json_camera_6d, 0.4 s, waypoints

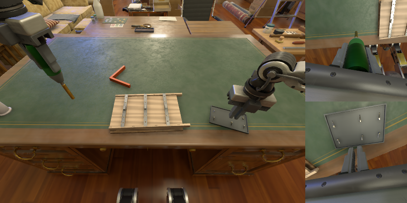R 304 51 471, 0 65 76, 96 20 -18, 7. L -287 -99 348, 0 64 77, 95 24 -20, 37. Base. Head 0 50. Camera 465, 0 -64 -77
{"right": {"position": [0.304, 0.051, 0.471], "rotation": [0.269, -0.734, 0.623, 0.963, 0.204, -0.176], "gripper": 0.007}, "left": {"position": [-0.287, -0.099, 0.348], "rotation": [0.310, -0.732, 0.607, 0.951, 0.237, -0.200], "gripper": 0.037}, "base": [0.000, 0.000, 0.000], "head": [-0.002, 0.872]}

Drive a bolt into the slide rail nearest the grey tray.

{"right": {"position": [0.321, 0.064, 0.481], "rotation": [0.473, -0.671, 0.571, 0.881, 0.361, -0.306], "gripper": 0.009}, "left": {"position": [-0.286, -0.100, 0.346], "rotation": [0.310, -0.732, 0.607, 0.951, 0.237, -0.200], "gripper": 0.000}, "base": [0.000, 0.000, 0.000], "head": [-0.001, 0.872]}
